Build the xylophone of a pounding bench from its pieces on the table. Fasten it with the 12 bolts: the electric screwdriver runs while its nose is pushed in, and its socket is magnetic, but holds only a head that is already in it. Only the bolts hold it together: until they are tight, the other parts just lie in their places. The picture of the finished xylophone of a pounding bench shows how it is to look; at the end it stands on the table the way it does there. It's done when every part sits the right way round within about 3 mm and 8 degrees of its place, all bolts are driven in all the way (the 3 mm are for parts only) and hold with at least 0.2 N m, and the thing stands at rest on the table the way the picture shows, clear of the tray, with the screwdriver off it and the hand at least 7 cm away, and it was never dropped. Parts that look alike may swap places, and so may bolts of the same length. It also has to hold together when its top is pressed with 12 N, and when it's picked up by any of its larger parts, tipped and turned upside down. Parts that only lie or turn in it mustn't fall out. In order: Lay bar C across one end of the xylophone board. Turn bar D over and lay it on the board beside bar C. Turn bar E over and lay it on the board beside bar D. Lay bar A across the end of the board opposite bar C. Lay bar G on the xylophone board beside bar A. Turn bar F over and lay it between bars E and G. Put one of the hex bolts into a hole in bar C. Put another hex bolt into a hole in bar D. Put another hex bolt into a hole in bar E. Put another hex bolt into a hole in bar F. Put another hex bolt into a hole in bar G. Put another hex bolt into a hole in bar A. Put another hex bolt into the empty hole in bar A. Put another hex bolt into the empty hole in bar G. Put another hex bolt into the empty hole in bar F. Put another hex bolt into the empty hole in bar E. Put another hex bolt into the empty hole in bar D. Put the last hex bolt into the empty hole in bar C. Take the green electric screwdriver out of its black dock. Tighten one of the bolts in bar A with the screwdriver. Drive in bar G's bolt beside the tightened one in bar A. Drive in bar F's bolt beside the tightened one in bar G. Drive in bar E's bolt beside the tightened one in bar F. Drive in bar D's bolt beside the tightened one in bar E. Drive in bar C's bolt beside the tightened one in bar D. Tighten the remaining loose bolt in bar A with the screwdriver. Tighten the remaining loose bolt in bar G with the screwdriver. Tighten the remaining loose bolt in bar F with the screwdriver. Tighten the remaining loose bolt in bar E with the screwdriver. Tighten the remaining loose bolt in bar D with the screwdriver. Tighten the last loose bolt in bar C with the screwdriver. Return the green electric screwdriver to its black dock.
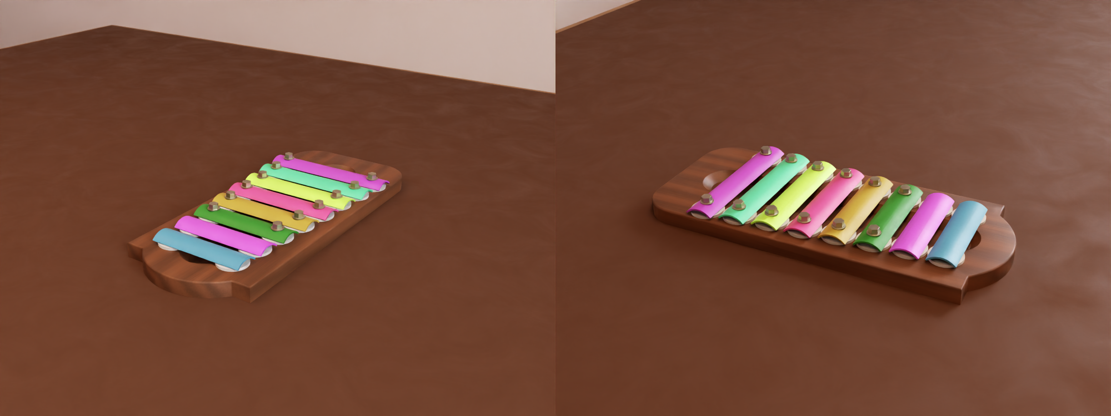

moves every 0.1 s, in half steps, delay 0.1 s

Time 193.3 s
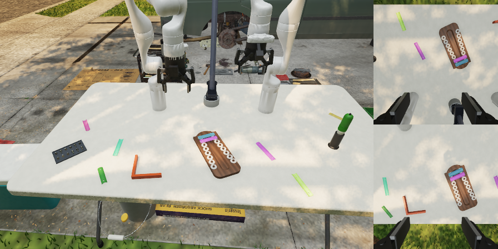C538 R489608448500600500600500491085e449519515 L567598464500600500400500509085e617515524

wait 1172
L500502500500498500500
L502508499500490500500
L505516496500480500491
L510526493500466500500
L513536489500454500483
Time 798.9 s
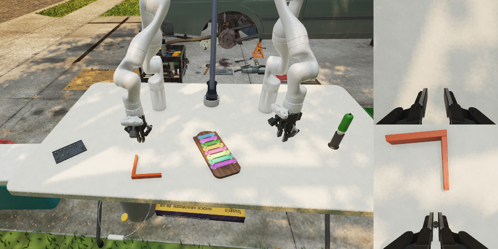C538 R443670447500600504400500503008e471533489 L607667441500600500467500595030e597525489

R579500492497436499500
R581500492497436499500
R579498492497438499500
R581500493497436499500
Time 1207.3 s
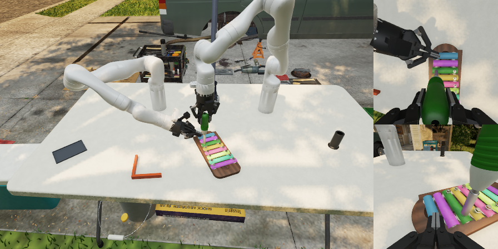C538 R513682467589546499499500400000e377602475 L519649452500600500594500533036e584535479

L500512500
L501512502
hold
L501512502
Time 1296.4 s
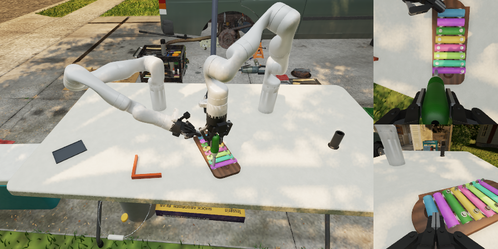C538 R513682467589546499499500400000e377602475 L527649416501600500594499533036e585547462

hold
hold
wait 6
L498506501
L498498501
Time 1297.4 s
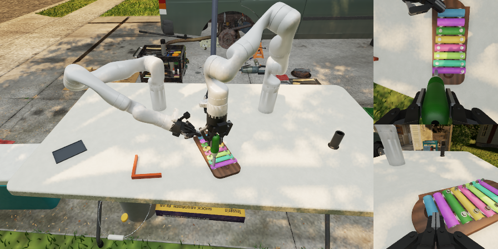C538 R513682467589546499499500400000e377602475 L527650416500600500594500533036e586546462

L499490503
L499484503
L500476504
L500474513
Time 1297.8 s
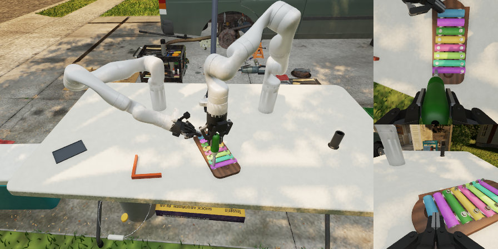C538 R513682467589546499499500400000e377602475 L527648417500600499594500533036e586546463

L503484525e514486511
L508490543500500500500
L509486556
L510486571
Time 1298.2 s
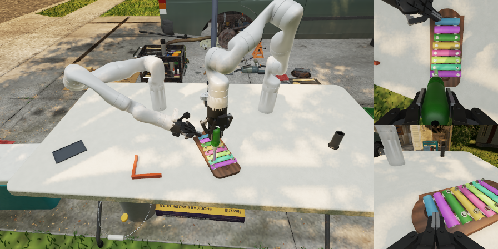C538 R513682467589545499499500400000e377602475 L528645422500600500594500533036e588542466

L515496580
L516498582
L515498580
L516500582
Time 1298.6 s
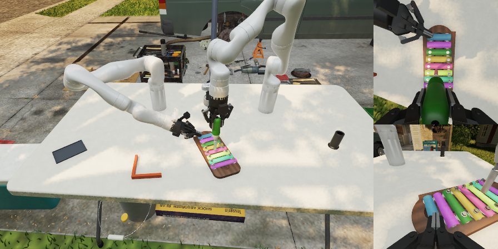C538 R513682467589545499499500400000e377602475 L531644440500600499594501533036e592534476

L515500580
L513500572
L510498562
L507498546e511490517
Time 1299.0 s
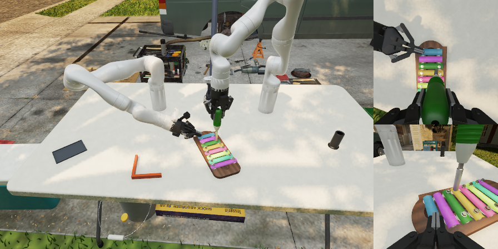C538 R513682467589545499499500400000e377602475 L533645455500600499594501533036e595527486

L505498529
hold
L499498503
hold
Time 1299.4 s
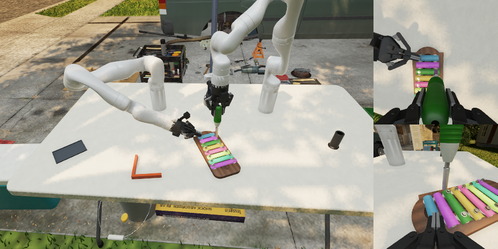C538 R513682467589546499499500400000e377602475 L534644461500600499594500533036e597526489

hold
hold
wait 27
L502498495
L504500485
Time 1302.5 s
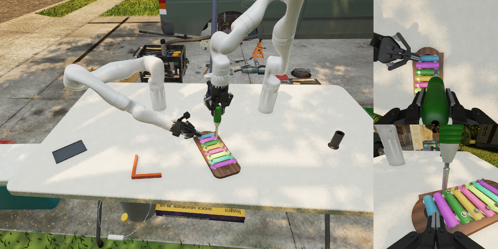C538 R513682467589546499499500400000e377602475 L534645461500600500594500533036e597526488

L504502480
L504504485
L501502493
L501502497
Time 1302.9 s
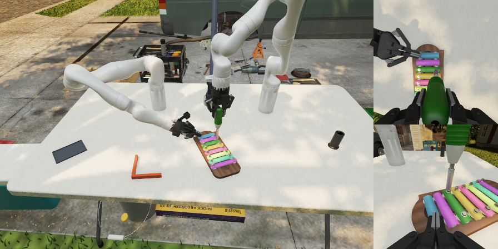C538 R513682467589546499499500400000e377602475 L535645458500600500594500533036e597527487

L500502500
L500502500
L500502500
L500502500
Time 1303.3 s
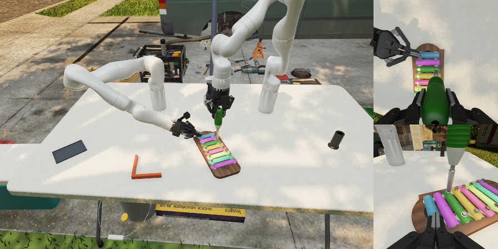C538 R513682467589546499499500400000e377602475 L535646457500600500594500533036e597527487

L500502500
L501502502
hold
L501502502
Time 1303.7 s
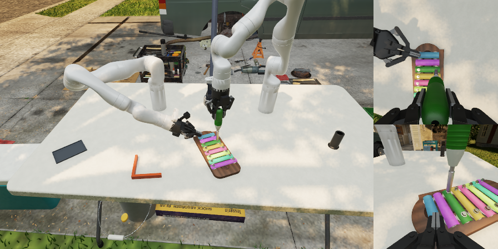C538 R513682467589546499499500400000e377602475 L535647457500600500594500533036e596527486

L501502502
hold
L500500500
L500500500
L500502500
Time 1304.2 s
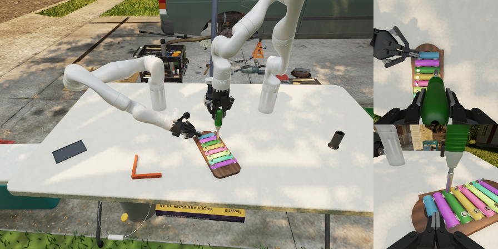C538 R513682467589546499499500400000e377602475 L535648458500600500594500533036e596527486

hold
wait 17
L500504500
L500508500
L500510500
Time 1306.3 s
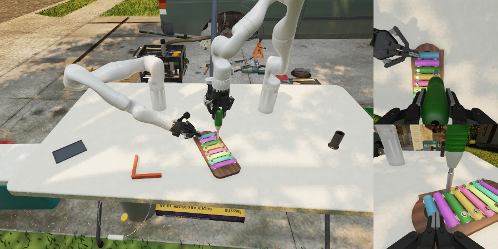C538 R513682467589546499499500400000e377602475 L535648458500600500594500533036e596527486

L500510500
hold
L500510500
L500510500
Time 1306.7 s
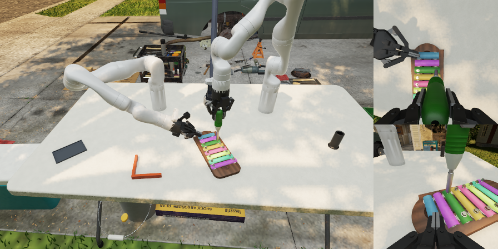C538 R513682467589546499499500400000e377602475 L535648458500600500594500533036e596527486

L500510500
L500510500
L500510500
L500510500
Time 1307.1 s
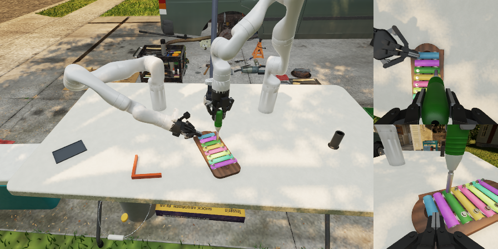C538 R513682467589546499499500400000e377602475 L535649458500600500594500533036e596527486

L500510500
L500510500
L500510500
L500512500
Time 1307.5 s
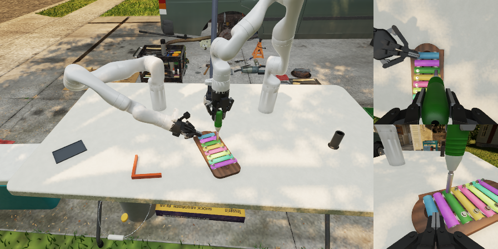C538 R513682467589546499499500400000e377602475 L535649458500600500594500533036e595528485

hold
hold
hold
hold
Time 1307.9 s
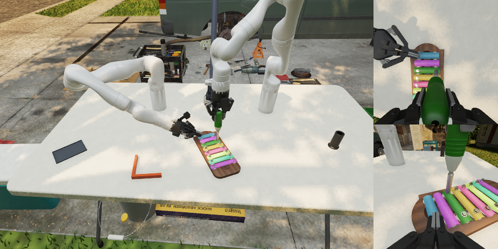C538 R513682467589546499499500400000e377602475 L535649458500600500594500533036e595528485

hold
hold
hold
hold
